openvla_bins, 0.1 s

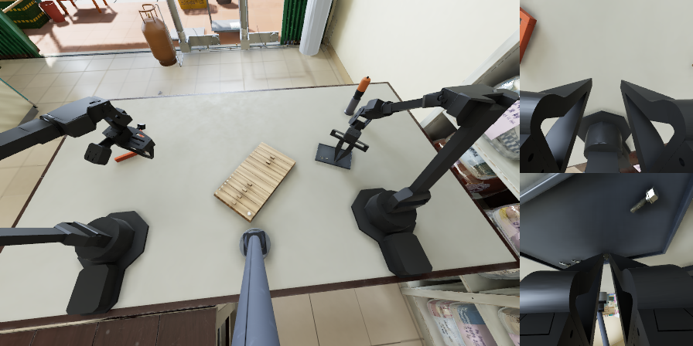R 325 -59 768, -36 82 46, 80 52 -30, 6. L -385 -60 615, 0 49 87, 92 35 -19, 34. Head -6 60. Camera 652, 0 -50 -87

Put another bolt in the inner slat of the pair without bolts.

128 128 127 127 129 128 6 128 128 128 128 128 128 129 128 128
